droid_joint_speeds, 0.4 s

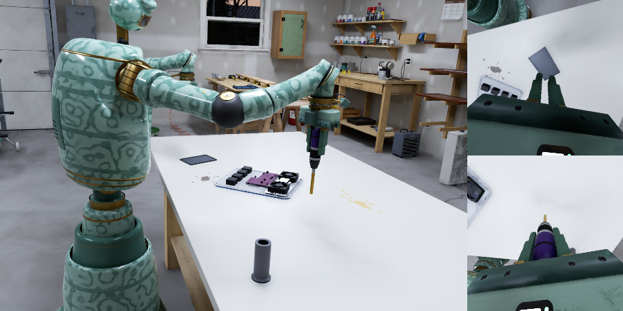R joints 76 63 -45 72 126 -140 -136, 503 -531 258, 0 0 -100, 20 -98 0, 32. L joints 88 62 -71 123 136 -126 70, 410 273 251, 0 0 -100, 56 83 0, 13. Torso joints 306. Base. Camera -223 -1401 557, 45 85 -28, 89 -46 4

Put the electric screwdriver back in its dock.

[0.00, 0.00, 0.00, 0.01, 0.00, 0.00, 0.01, 1.00, 0.00, 0.01, 0.00, 0.00, 0.00, 0.00, -0.01, 0.88, 0.000, 0.000, 0.002, -0.574]
